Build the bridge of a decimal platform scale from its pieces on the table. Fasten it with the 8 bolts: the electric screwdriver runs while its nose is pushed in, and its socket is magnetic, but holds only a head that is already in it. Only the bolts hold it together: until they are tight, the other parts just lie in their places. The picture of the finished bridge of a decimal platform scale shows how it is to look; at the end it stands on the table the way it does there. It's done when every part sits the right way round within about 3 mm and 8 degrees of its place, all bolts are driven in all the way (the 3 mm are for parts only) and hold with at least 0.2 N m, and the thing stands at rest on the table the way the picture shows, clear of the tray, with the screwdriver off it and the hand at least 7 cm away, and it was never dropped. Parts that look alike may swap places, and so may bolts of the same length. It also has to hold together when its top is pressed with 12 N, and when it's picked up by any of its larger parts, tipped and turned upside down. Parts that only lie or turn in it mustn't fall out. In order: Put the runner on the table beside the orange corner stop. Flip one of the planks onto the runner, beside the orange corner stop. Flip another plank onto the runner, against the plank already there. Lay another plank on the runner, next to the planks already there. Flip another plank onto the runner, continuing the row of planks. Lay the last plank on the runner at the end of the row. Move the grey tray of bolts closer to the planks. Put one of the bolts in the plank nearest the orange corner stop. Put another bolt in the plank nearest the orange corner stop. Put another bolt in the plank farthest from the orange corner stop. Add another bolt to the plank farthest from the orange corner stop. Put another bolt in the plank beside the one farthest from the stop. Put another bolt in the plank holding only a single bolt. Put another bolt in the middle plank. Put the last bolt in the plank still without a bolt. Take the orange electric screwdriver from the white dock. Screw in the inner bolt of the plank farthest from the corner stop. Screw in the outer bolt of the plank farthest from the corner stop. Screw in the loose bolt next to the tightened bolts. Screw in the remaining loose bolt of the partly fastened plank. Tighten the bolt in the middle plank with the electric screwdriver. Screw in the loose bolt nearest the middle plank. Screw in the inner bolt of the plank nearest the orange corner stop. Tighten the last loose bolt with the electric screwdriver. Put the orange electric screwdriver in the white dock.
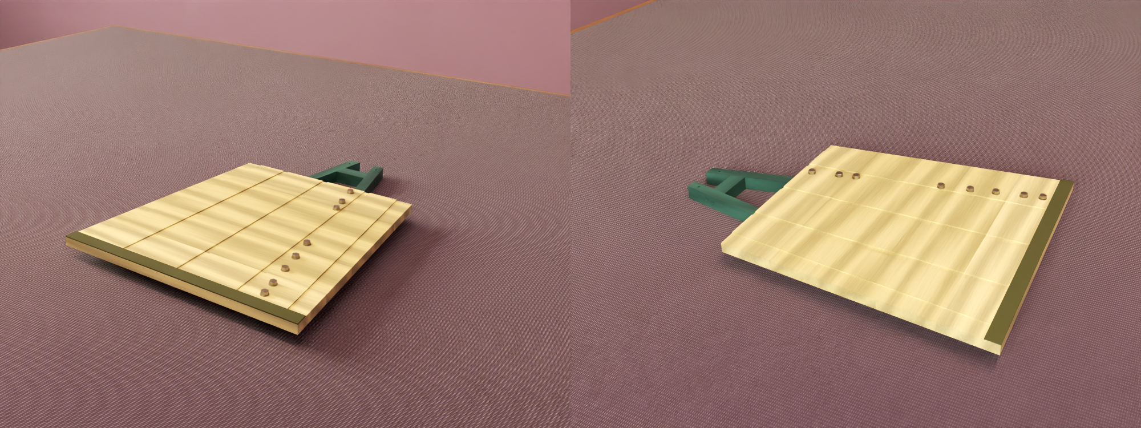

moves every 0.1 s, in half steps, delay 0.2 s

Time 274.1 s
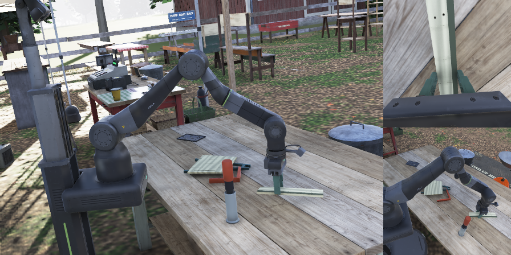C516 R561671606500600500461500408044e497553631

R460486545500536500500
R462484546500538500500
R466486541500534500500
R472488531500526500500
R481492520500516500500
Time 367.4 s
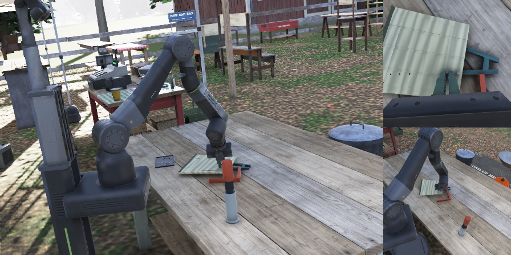C516 R515682706505588547600500491006e483540673

hold
hold
hold
hold
hold
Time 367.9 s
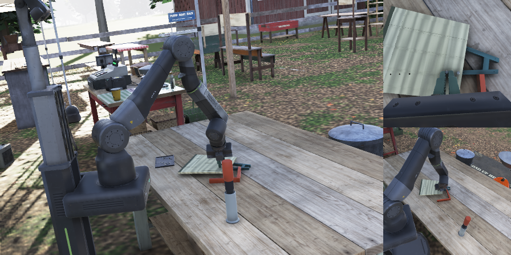C516 R515682706505588547600500491006e483540673

hold
hold
hold
hold
hold
hold
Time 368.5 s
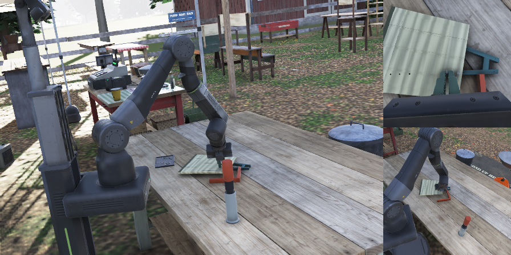C516 R515682706505588547600500491006e483540673

R500498500502500501514
R500498500502500501507
hold
hold
hold
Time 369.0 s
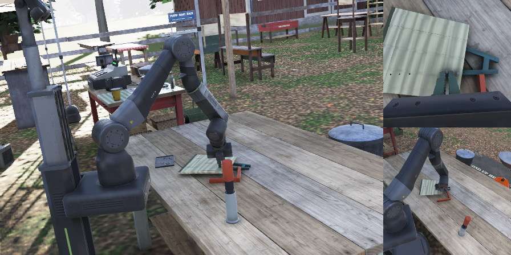C516 R515682706504588548600500491006e484541673

hold
hold
hold
hold
hold
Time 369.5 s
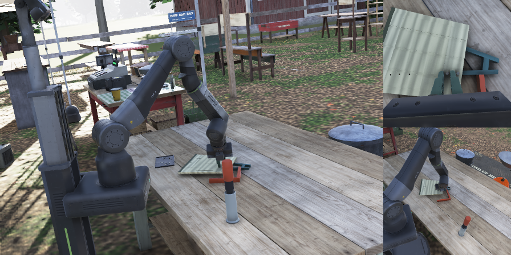C516 R515682706504588548600500491013e484541673

hold
hold
hold
hold
hold
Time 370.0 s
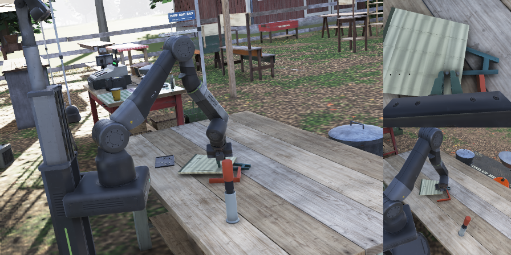C516 R515682706504588548600500491013e484541673

hold
hold
hold
hold
hold
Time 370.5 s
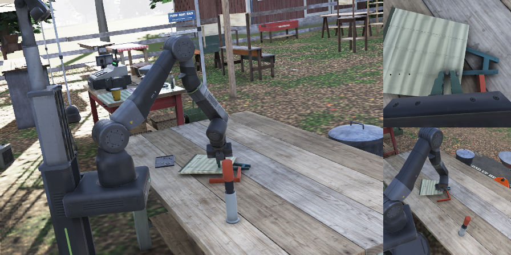C516 R515682706504588548600500491013e484541673

hold
hold
hold
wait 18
R496492500498500499500
R488472505496496500500
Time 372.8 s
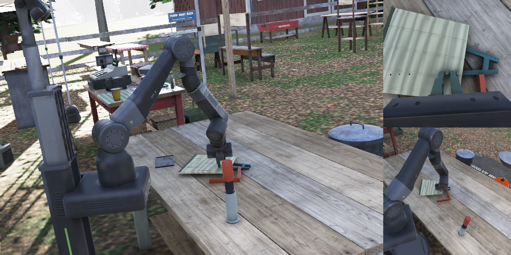C516 R515682706504588548600500491013e484541673

R477462515489492499500
R456476530480486499500
R443494543471482499497
R439504548469478500506
R439502548468478498500
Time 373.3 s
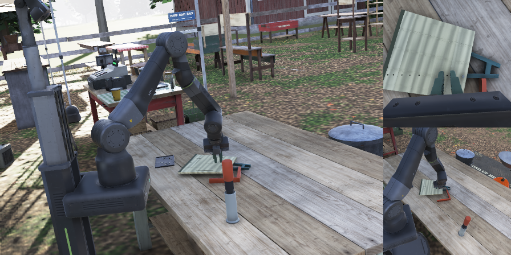C516 R510676710501591541600500497013e476535677

R438502545469478496500
R437500547470478494500
R438502545470480492500
R440502546470480492500
R441500544470478492500
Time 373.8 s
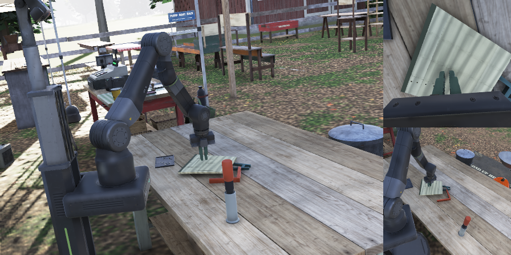C516 R494677723498599512598500518009e459536696

R442500545471478490500
R442500545472478489500
R442500545472478489500
R443500548473478487500
R443500548471478486500
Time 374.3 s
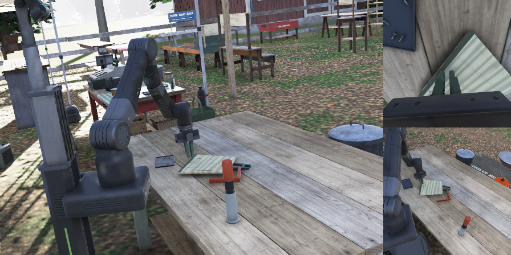C516 R478678736507598484593500537009e442541710

R444500546472478484500
R446498547475480483500
R447496550476480481500
R447498550476478481500
R447498550476478481500
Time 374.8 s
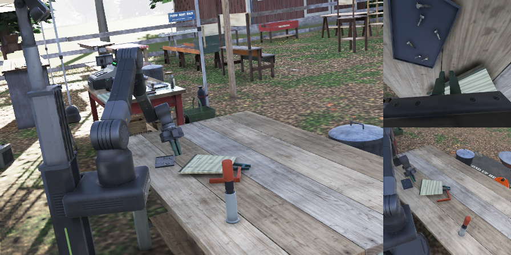C516 R462678750525589462583500555009e425551723

R449498551477478480500
R449498551479478479500
R452502548481480480500
R467514535487486485500
R482522518493492492500
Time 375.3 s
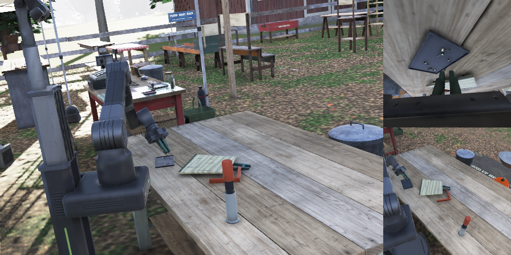C516 R448677764549572452570500571009e407566732

R495514506497496496500
hold
hold
hold
hold
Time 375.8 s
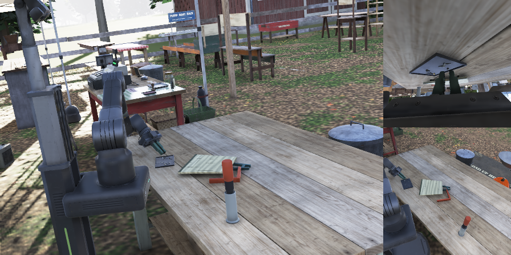C516 R443681769558565451565500576009e401576736

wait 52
R504500495
R518506486
R528510478
R535512475
R529512476
R520512481
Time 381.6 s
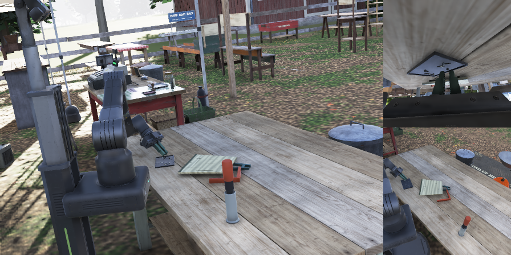C516 R446682767558565451565500576009e403576736

R512512488
R507512495
R504510497
hold
R501504498499498502500
